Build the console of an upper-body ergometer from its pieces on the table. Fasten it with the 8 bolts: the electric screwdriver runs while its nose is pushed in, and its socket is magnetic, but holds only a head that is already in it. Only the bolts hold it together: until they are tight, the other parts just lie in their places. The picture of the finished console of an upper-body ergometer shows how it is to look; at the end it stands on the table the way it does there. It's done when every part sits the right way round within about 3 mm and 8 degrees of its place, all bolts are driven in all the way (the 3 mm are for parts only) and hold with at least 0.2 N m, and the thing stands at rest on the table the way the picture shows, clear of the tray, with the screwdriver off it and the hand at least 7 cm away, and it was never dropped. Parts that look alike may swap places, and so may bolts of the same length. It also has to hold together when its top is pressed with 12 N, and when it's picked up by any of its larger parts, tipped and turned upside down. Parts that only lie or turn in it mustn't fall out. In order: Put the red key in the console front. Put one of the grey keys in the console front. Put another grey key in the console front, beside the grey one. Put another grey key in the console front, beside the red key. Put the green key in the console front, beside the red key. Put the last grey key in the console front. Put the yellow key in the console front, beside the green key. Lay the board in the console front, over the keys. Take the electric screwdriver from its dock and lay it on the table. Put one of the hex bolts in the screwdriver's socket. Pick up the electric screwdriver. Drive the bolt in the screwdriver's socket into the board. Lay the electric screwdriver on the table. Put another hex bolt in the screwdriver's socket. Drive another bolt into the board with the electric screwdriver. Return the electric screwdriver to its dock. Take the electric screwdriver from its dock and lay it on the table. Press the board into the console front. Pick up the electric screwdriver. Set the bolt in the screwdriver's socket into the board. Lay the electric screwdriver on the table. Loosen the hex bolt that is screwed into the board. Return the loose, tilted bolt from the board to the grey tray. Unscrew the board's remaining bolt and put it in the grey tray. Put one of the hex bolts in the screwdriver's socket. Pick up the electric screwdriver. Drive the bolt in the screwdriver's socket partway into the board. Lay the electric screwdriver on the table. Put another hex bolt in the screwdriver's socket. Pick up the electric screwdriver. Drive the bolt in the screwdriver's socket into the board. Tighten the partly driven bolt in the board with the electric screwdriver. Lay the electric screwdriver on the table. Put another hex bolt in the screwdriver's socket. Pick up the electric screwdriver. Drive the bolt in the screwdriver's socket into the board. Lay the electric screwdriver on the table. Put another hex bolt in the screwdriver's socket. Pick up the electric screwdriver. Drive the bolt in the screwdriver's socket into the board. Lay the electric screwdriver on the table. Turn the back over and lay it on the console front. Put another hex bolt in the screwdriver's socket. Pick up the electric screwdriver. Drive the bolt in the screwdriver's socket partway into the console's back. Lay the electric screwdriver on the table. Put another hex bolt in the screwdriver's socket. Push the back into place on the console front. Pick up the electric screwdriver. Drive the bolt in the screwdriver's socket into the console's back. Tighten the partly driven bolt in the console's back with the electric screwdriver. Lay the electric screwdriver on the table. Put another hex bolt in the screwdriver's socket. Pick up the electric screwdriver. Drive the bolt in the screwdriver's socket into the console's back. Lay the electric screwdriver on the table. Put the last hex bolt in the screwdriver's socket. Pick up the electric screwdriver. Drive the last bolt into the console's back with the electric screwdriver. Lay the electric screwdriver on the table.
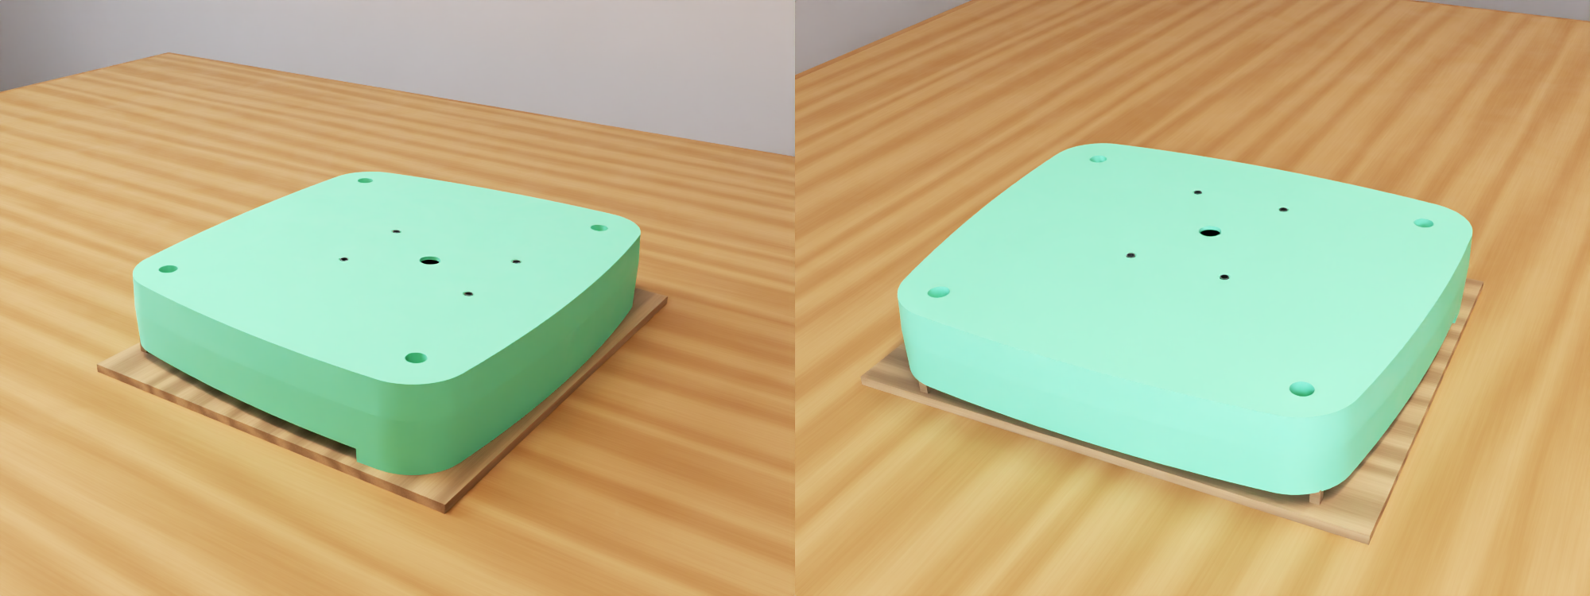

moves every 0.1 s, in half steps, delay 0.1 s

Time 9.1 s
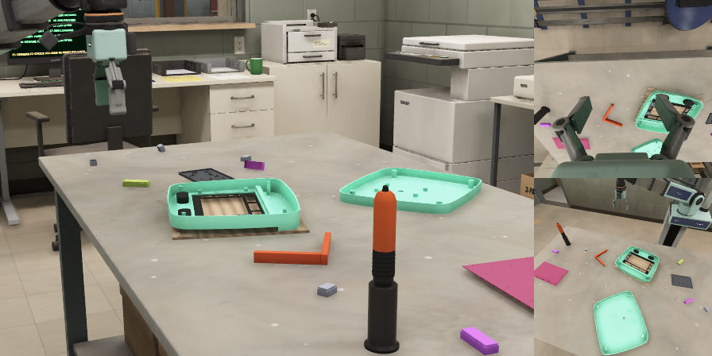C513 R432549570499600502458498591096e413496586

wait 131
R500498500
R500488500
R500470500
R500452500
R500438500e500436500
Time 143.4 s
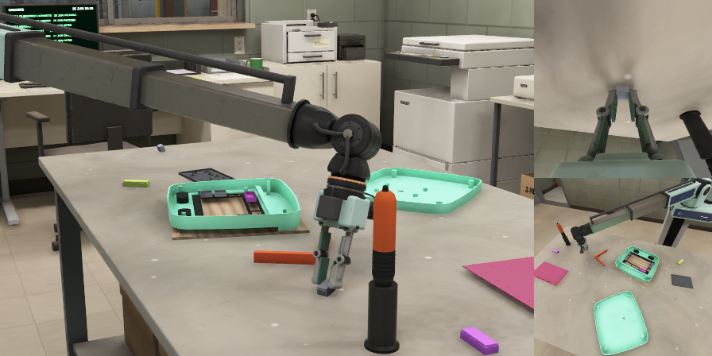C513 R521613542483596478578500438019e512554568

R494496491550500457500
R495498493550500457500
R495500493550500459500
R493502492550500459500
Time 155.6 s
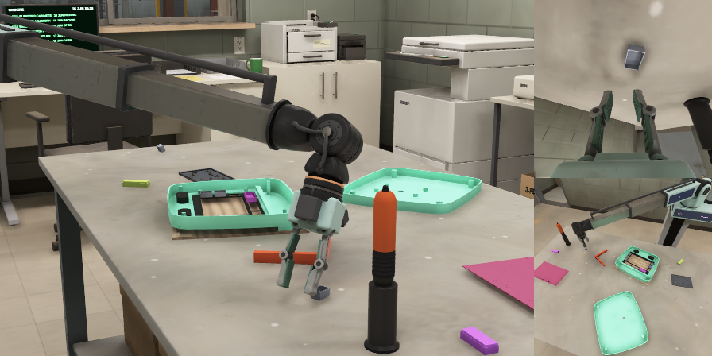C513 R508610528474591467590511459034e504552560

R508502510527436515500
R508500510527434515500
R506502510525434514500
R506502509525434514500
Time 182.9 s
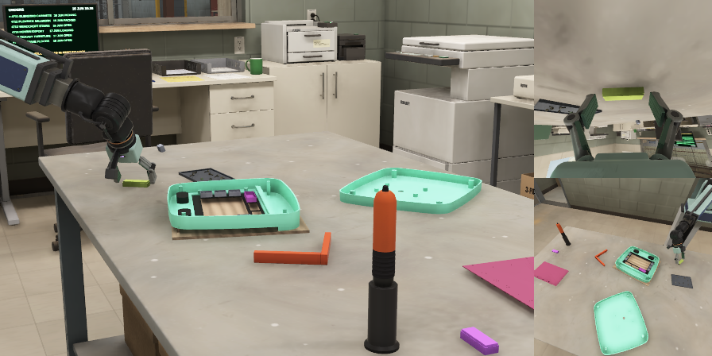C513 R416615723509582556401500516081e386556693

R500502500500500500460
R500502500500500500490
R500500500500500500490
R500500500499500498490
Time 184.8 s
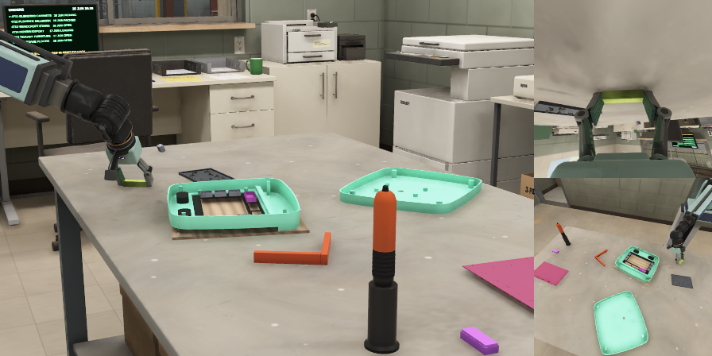C513 R416616723510582556401500517064e385557693

R502492506446500510500
R503490507438500511500
R503490507436500512500
R505490507436500512500
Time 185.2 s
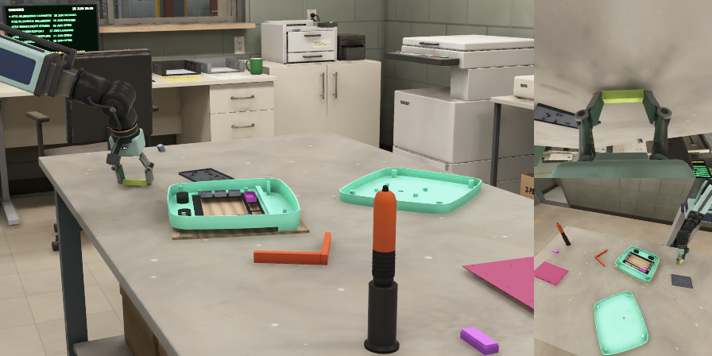C513 R415615723504595532401499516064e388550704

R505492507436502512500
R505494507436502512500
R503498507436500512500
R504498509436500512500
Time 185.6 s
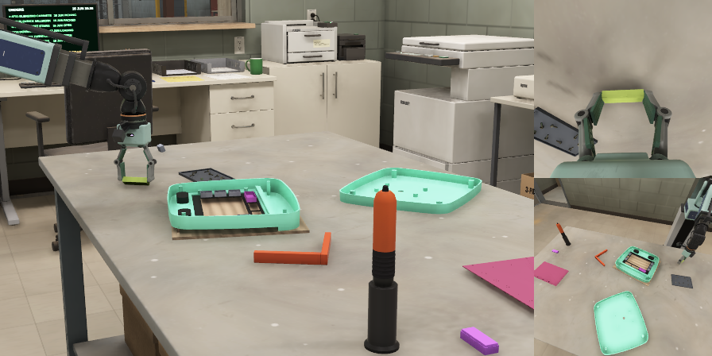C513 R416614723497600494402498517064e392547723

R504500509436500512500
R504502509436500512500
R502504510436500512500
R501506508436500512500
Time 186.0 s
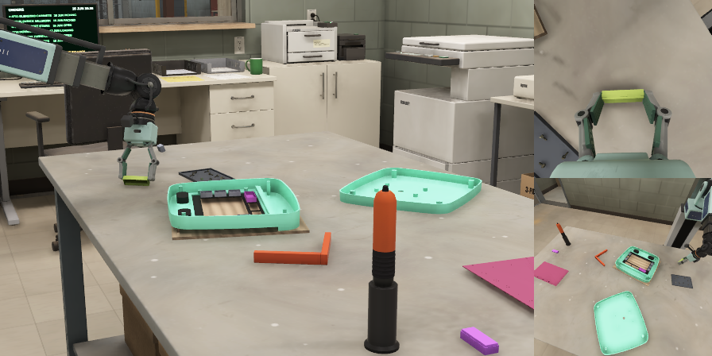C513 R416613723490590457402497518064e398553741

R501508508436500512500
R502510506436500512500
R502508506452500508500
R501504504472502506500
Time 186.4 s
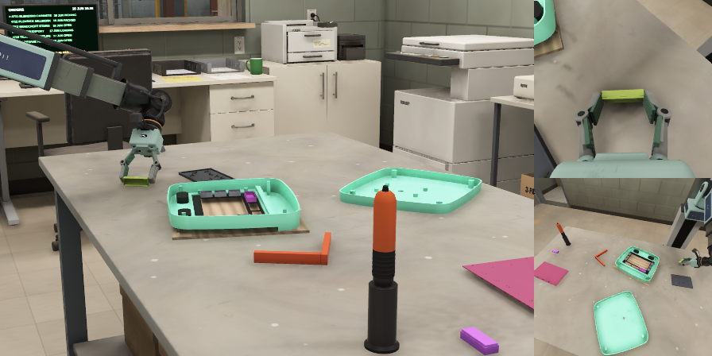C513 R416614724484566427402498519064e403566758

hold
hold
hold
hold
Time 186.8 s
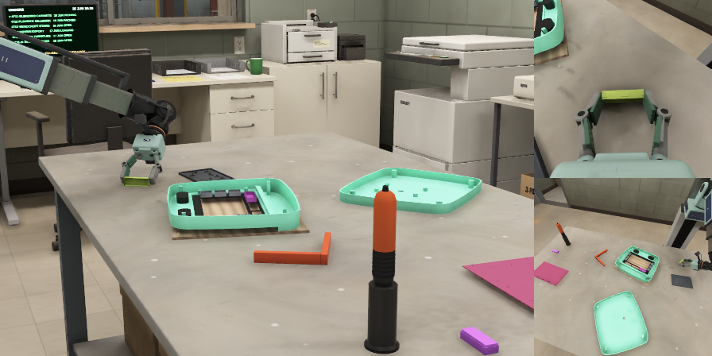C513 R416614724482556419402497520064e405571762

hold
hold
hold
R500502500500500500514
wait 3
R499498498504500499500
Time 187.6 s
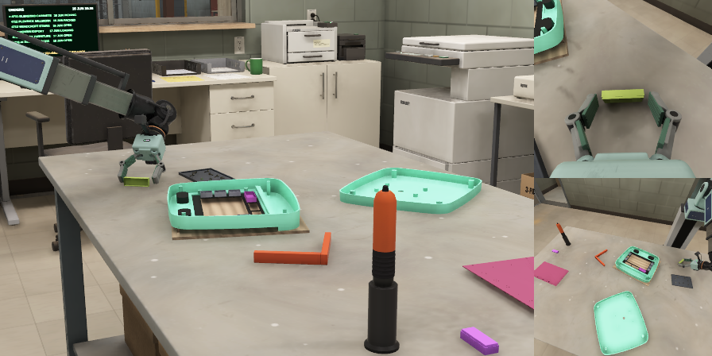C513 R416614724482556419402497520077e405571762

R497494493524500495500
R497490486544500491500
R496488484558500488500
R497488488564498488500
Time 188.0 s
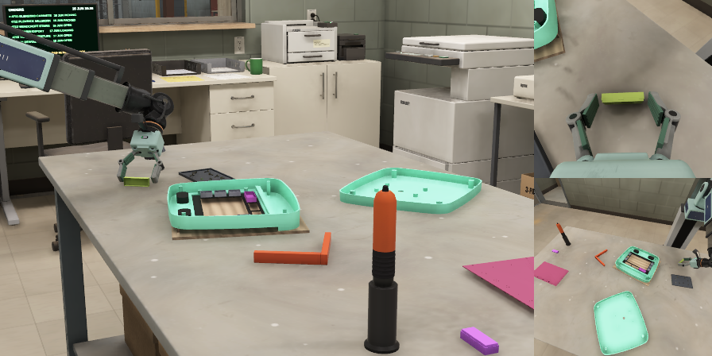C513 R416614723484569429402497519078e403566758

R497492493564498488500
R497494493564498488500
R497498493563500486500
R498500490563500486500
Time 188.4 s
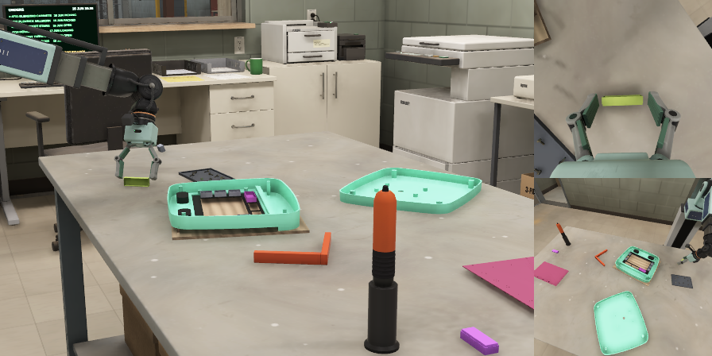C513 R415613722490591460402497518078e398553741

R498502490564500488500
R498502490564500488500
R497504493566500487500
R498506494565500485500
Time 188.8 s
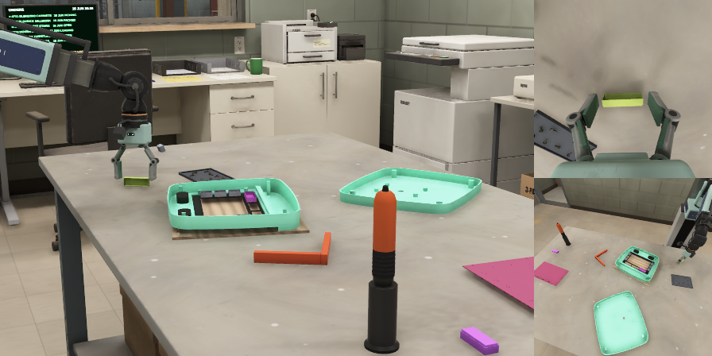C513 R415614722496600493402497517078e393547722

R498508494563500486500
R498510494563500486500
R499510496564500488500
R499512496560500487500
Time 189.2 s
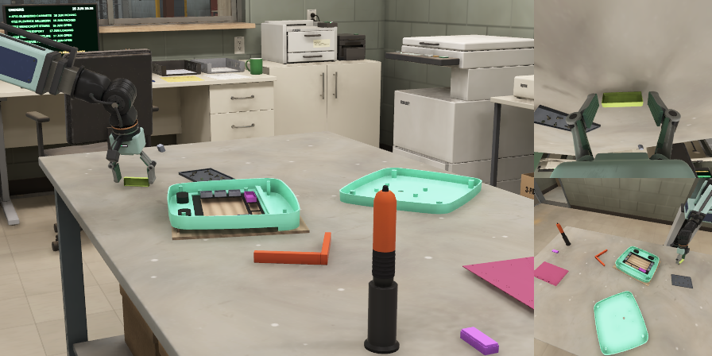C513 R415615722505593535401499516078e388550704

R501508497540500493500
R502502499520500496500
hold
R500500500
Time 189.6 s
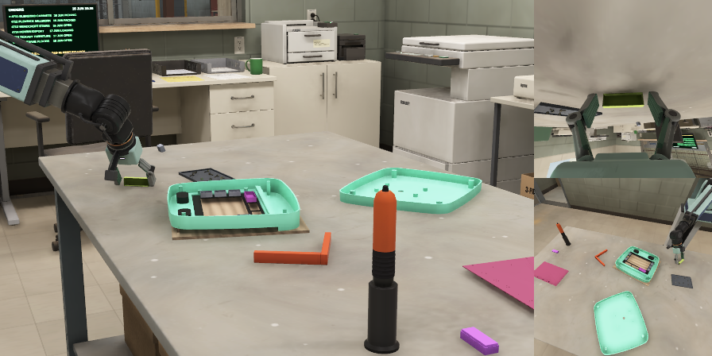C513 R416616722509583555401500516078e386557692

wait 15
R500500500500500500460
R500500500500500500460
R500500500500500500460
hold
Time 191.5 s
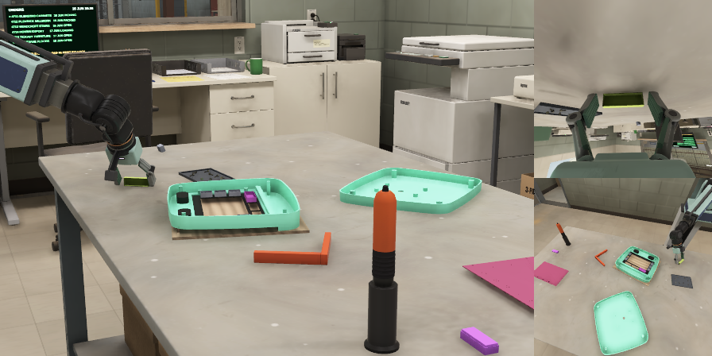C513 R416616722509583555401500516078e386557692

R500500500500500500490
R501500502500500500490
R501500502500500500490
hold
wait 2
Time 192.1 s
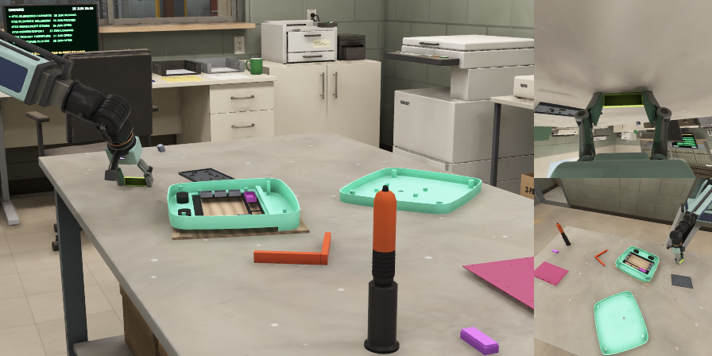C513 R416616722509583555401500516064e386557692

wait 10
R500500500497500499500
R500498500480500504500
R501494502458500508500
R501490502442500512500
R500490504438500511500
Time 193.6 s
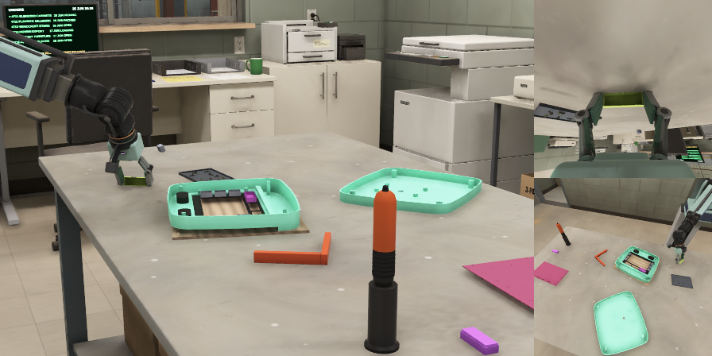C513 R416616722507588547401499516064e386554697

R501492504438500511500
R505492507435500510500
R505494507436502512500
R505494507436502512500
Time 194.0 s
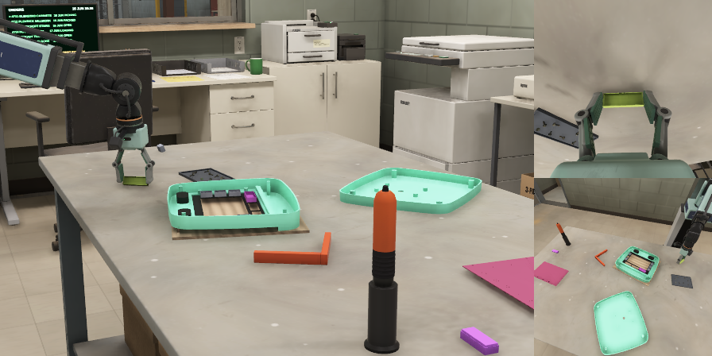C513 R415614722499600506401498517064e390548714

R505496507436500512500
R503498507436500512500
R503500507436500512500
R501502508436500512500
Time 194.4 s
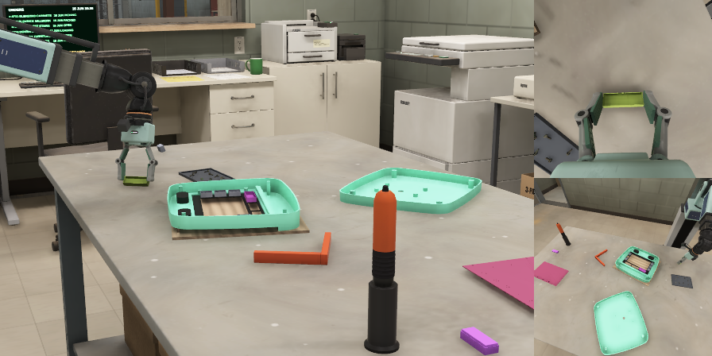C513 R415614722492594468402498518064e395549732

R501504508436500512500
R504506509436500512500
R504510509436502512500
R504510509440502511500
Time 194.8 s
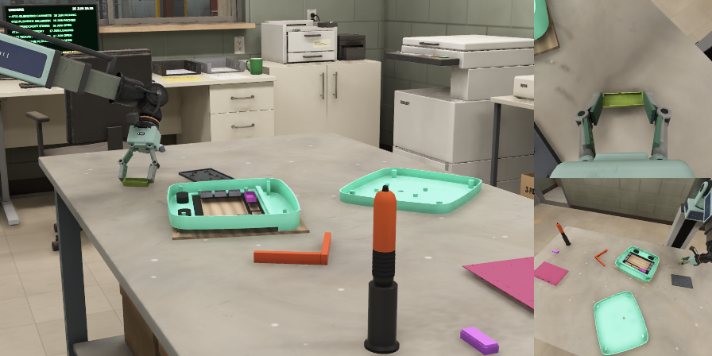C513 R416613722486574434402497518064e400559750

R503510507460500507500
R501506504482500503500
hold
hold
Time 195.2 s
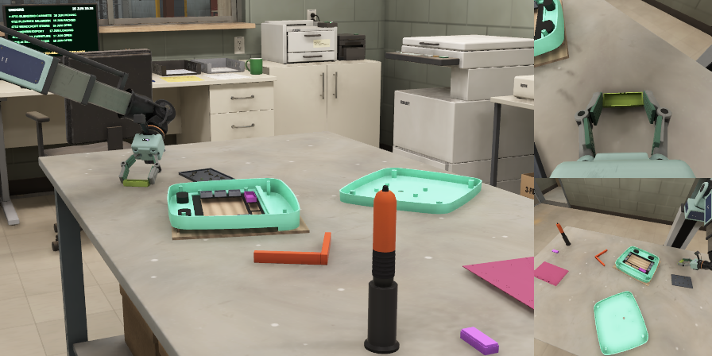C513 R416614723483556419402498519064e404571761

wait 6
R500506500502500499514
hold
hold
hold
R499500498
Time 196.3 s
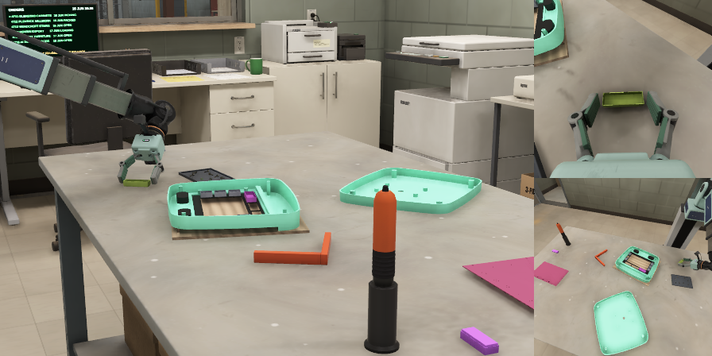C513 R416614723483556419402498519079e404571762

hold
R499492498
R499476498
R497460499501500504497
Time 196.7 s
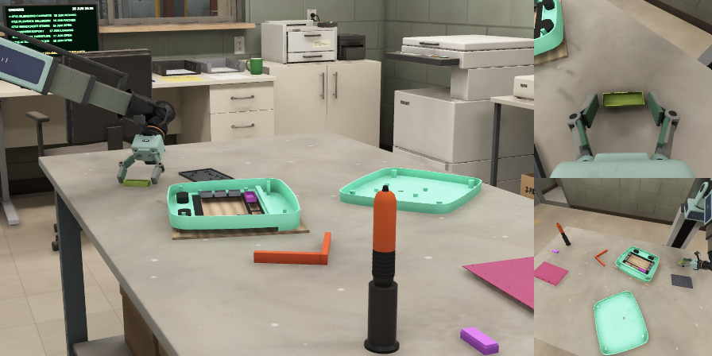C513 R416614723483556419402498519078e404571761

R496450500506496510500
R494452500514492520490
R491470499526486533500
R487488499536482542494
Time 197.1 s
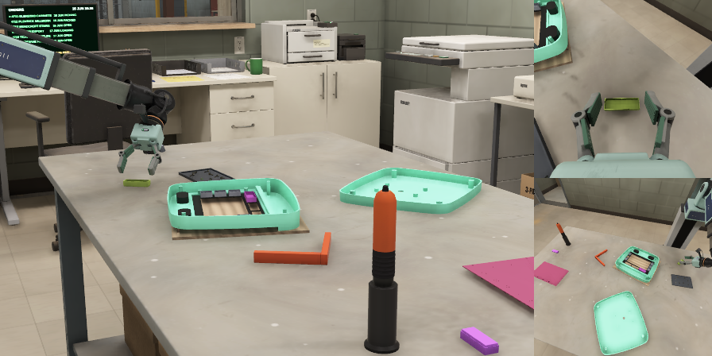C513 R415607723481558421402492517067e404563760

R485500500542476546500
R484502502543474545494
R484502502545472545500
R486502501546470542494
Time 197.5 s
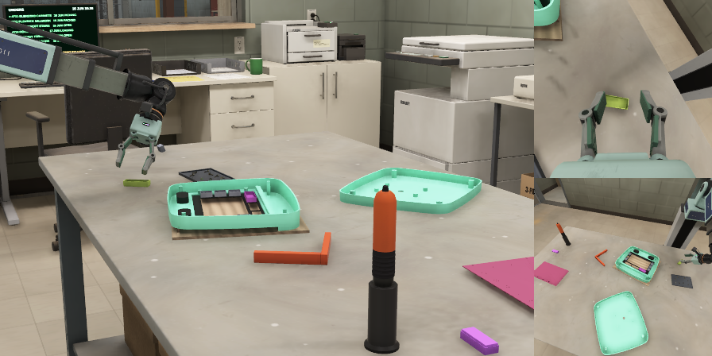C513 R413606723475568431405468503056e405557754

R486504501548468539500
R486502501549468537494
R486502501550466534500
R486502501551466532494
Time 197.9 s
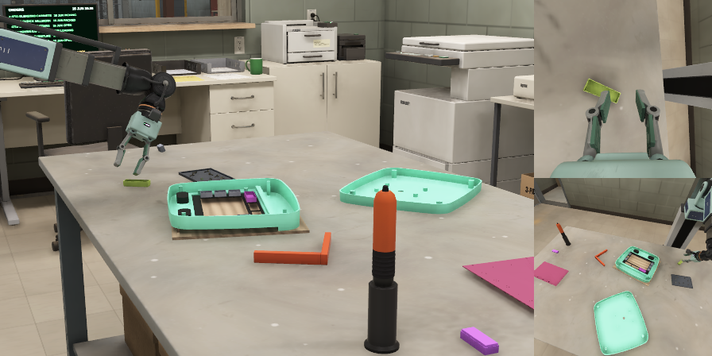C513 R410607725467579449420448470039e406552746

R486502501552464529500
R486502501553464526494
R484500502554462524500
R484500502555462519493
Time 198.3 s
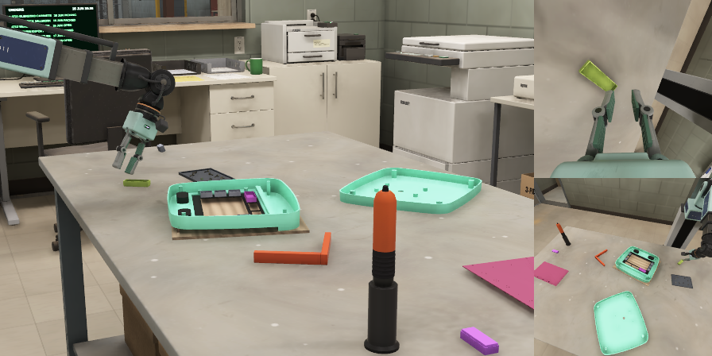C513 R407608726461586467439449439026e406549738

R484500502556462517500
R486500501557462514494
R486500503557460510500
R486504503554462507500
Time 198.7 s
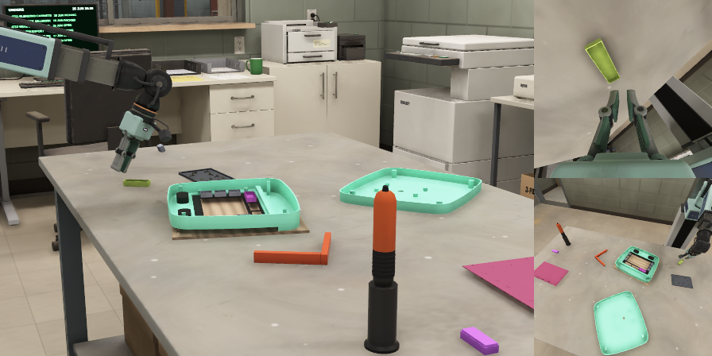C513 R404608727457589487461469413011e406547728

R487510501546468503500
R489520500536476503500
R494530500
R498532501511494500497
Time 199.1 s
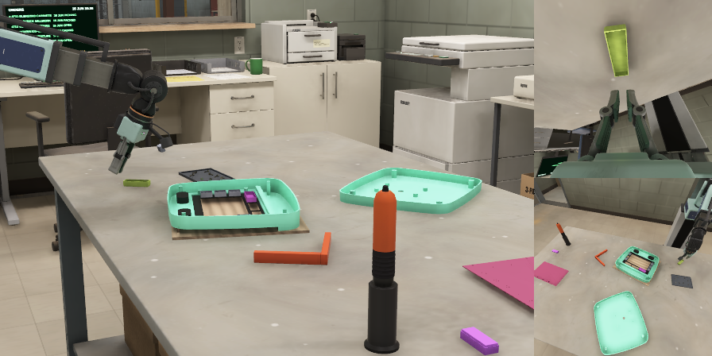C513 R402608728455589503479493402012e405549720

hold
hold
R499502498
hold
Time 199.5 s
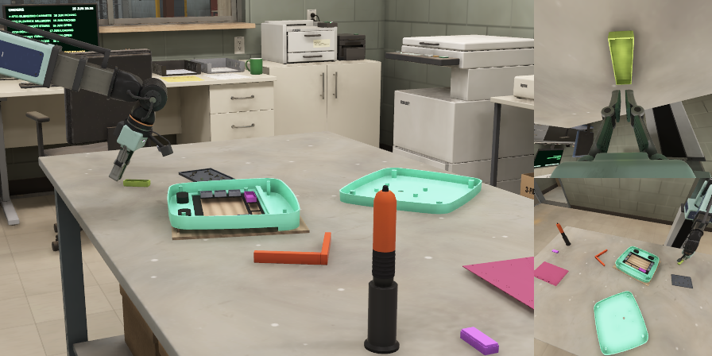C513 R402613728455589508483500401007e405552719

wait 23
R500498500
R504488499499500496500
R511480496497500488500
R528484489494498468500
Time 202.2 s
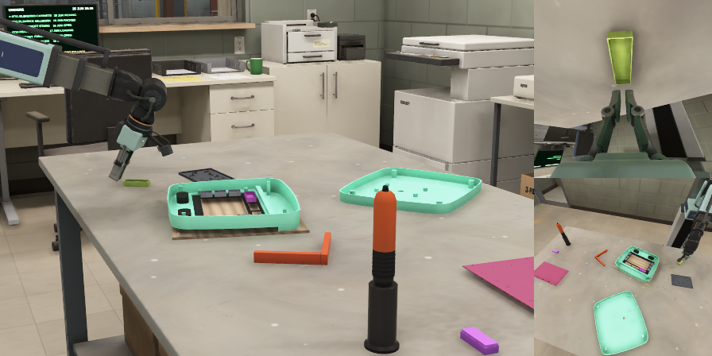C513 R402612728455589508483500401007e404552719

R544492481490498452500
R553498477487498440500
R555500476487498440500
R543506483490498452500
